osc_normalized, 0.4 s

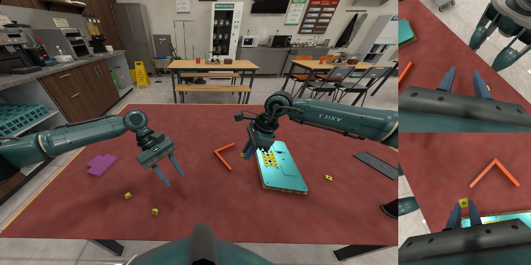R 461 -168 146, 0 21 -98, 100 -7 -2, 19. L 360 87 141, -43 -53 -73, -63 76 -18, 41. Base. Camera 116 2 513, 79 2 -61, 2 -100 0

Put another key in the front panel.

[0.186, -0.434, -0.196, -0.241, 0.030, -0.051, 0.79, -0.108, 0.170, -0.161, 0.154, -0.231, -0.647, 0.26, 0.000, 0.000, 0.000]
